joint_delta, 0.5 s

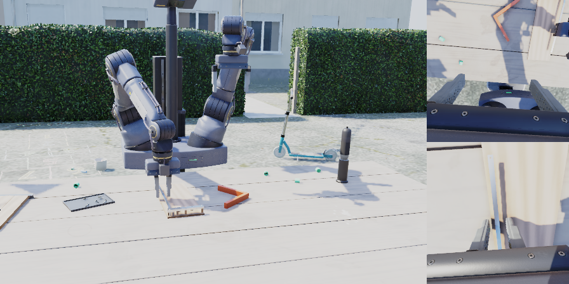R joints -8 52 2 86 -29 50 28, 530 -120 29, 0 0 -100, -4 100 0, 27. L joints -28 15 -4 78 -17 96 24, 420 147 375, -1 0 -100, 0 -100 0, 110. Torso joints 455. Base. Camera 1880 -301 538, -94 25 -23, 25 97 2

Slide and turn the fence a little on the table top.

R500499500503499497499473
